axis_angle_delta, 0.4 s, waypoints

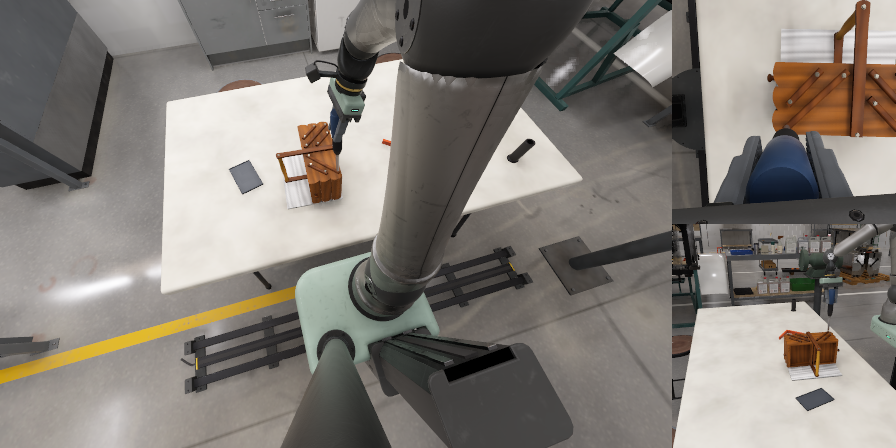R 445 4 339, -1 26 -97, 100 4 0, 34. Base. Camera -10 134 793, 39 -11 -91, -28 -96 0

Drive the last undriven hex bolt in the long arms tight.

position: 0.2 -0.4 0.1; rotation: 0.60 0.80 -0.04 0.3; gripper: 2.4
